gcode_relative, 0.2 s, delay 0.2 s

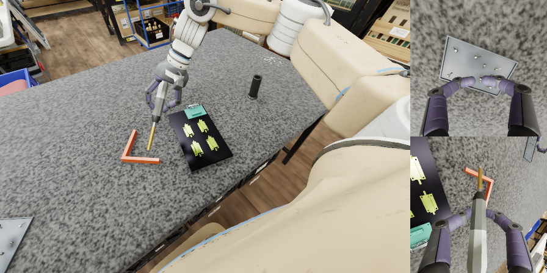R 500 -174 159, 11 51 -85, 39 77 51, 20, tips 0 -18 146, 0 18 146. L 437 356 30, 1 -4 -100, -98 20 -1, 9, tips 0 13 130, 0 -13 130. Base. Head -37 52. Camera 89 -45 531, 49 -37 -79, -60 -80 0

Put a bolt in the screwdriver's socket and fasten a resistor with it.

T1 G91 G1 X-3.8 Y-30.7 Z14.3 A-4.3 B-11.4 C16.5 S5.1
T2 G91 G1 X-0.6 Y2.3 Z-2.3 A0.0 B0.0 C0.0 S9.5
